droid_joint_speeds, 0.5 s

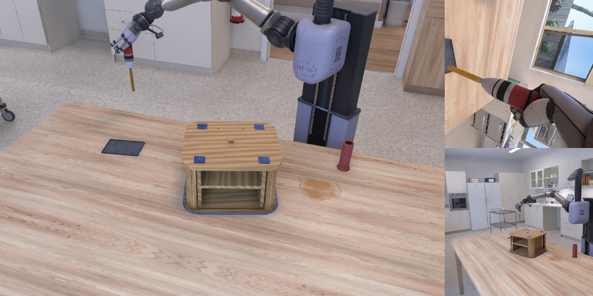R joints 152 52 6 70 -34 -21 -80, 616 -493 378, 49 -59 -64, 76 65 -1, 0, tips 16 43 100, 17 47 106, 4 36 100, -11 40 102. Torso joints 782. Base. Camera 1387 764 912, -60 -57 -56, -69 72 1

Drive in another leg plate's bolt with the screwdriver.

[-0.11, -0.21, 0.20, 0.26, 0.04, 0.14, 0.05, 1.00, 0.000, 0.000, 0.000, 0.000, 0.000, 0.000, 0.000, 0.000, 0.000, 0.000, 0.000, 0.000, 0.000, 0.000, 0.000, 0.000]
